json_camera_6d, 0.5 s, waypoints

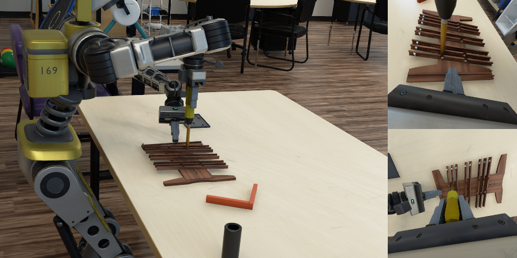R -9 -87 1808, -6 94 34, 37 34 -87, 31. L -64 32 1912, 5 85 -52, -99 -2 -13, 0. Base. Camera 1481, 7 -94 -34
{"right": {"position": [-0.009, -0.087, 1.808], "rotation": [0.928, -0.073, 0.365, 0.367, 0.340, -0.866], "gripper": 0.031}, "left": {"position": [-0.064, 0.032, 1.912], "rotation": [0.125, -0.522, -0.844, -0.991, -0.023, -0.133], "gripper": 0.000}, "base": [0.000, 0.000, 0.000]}

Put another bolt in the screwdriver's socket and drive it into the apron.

{"right": {"position": [-0.009, -0.082, 1.809], "rotation": [0.928, -0.072, 0.364, 0.366, 0.339, -0.867], "gripper": 0.021}, "left": {"position": [-0.064, 0.033, 1.912], "rotation": [0.127, -0.520, -0.845, -0.991, -0.025, -0.134], "gripper": 0.000}, "base": [0.000, 0.000, 0.000]}
